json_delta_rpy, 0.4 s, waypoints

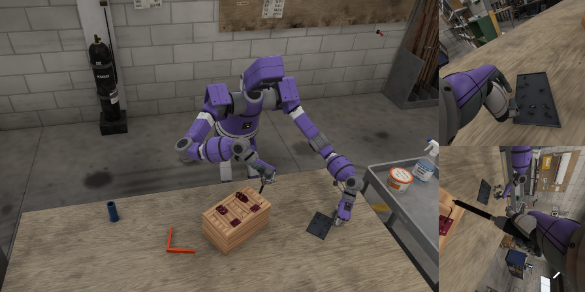R 610 -107 322, 79 -10 -61, 7 100 -7, 0, tips 65 96 78, 21 30 73, 6 27 61, -11 24 59. L 653 261 36, -11 -25 -96, -90 44 -1, 7, tips 18 -31 106, 18 -63 108, 7 -44 74, -10 -40 66. Base. Camera 1487 -604 1386, -73 22 -64, 27 96 3

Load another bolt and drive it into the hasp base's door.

{"right": {"position": {"x": 43.5, "y": -72.2, "z": 11.9}, "rotation": {"roll": -1.6, "pitch": -11.3, "yaw": 17.4}, "thumb": {"thumb_x": -0.2, "thumb_y": -0.8, "thumb_z": 1.9}, "index": {"index_x": 0.0, "index_y": -0.4, "index_z": -5.6}, "middle": {"middle_x": -0.5, "middle_y": 3.3, "middle_z": -1.3}, "ring": {"ring_x": -0.1, "ring_y": 2.8, "ring_z": -6.3}}, "left": {"position": {"x": -0.2, "y": 0.0, "z": -0.2}, "grip": 0.08, "thumb": {"thumb_x": 0.3, "thumb_y": 0.4, "thumb_z": 0.7}, "index": {"index_x": 0.7, "index_y": 0.5, "index_z": -0.1}, "middle": {"middle_x": 0.0, "middle_y": -0.1, "middle_z": -0.3}, "ring": {"ring_x": 0.0, "ring_y": 0.0, "ring_z": -0.5}}, "base": {"forward": -0.2, "left": 0.0, "turn_left": 0.0}}
